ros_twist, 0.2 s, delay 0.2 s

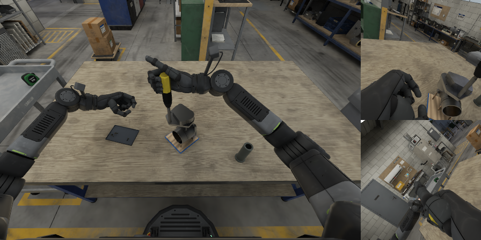R 422 100 1144, -57 82 -2, 82 57 -1, 0, tips 66 95 80, 22 48 75, 5 45 76, -11 44 76, -29 47 75. L 491 198 963, -29 -78 -56, -94 35 -1, 6, tips 17 -32 106, 18 -63 108, 7 -43 74, -10 -40 66, -21 -39 60. Base. Head 0 50. Camera 77 2 1413, 63 0 -78, 0 -100 0

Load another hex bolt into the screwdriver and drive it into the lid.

right_twist: {linear: {x: -0.003, y: 0.005, z: 0.042}, angular: {x: 0.00, y: 0.00, z: 0.00}}
right_gripper: {position: 0.000}
right_thumb: {thumb_x: 0.000, thumb_y: 0.000, thumb_z: 0.000}
right_index: {index_x: 0.000, index_y: 0.000, index_z: 0.000}
right_middle: {middle_x: 0.000, middle_y: 0.000, middle_z: 0.000}
right_ring: {ring_x: 0.000, ring_y: 0.000, ring_z: 0.000}
right_little: {little_x: 0.000, little_y: 0.000, little_z: 0.000}
left_twist: {linear: {x: 0.004, y: 0.038, z: -0.035}, angular: {x: 0.29, y: 0.43, z: 0.13}}
left_gripper: {position: 0.006}
left_thumb: {thumb_x: 0.000, thumb_y: 0.000, thumb_z: 0.000}
left_index: {index_x: 0.000, index_y: 0.000, index_z: 0.000}
left_middle: {middle_x: 0.000, middle_y: 0.000, middle_z: 0.000}
left_ring: {ring_x: 0.000, ring_y: 0.000, ring_z: 0.000}
left_little: {little_x: 0.000, little_y: 0.000, little_z: 0.000}
cmd_vel: {linear: {x: 0.000, y: 0.000}, angular: {z: 0.00}}
head: {pan: 0.00, tilt: 0.00}
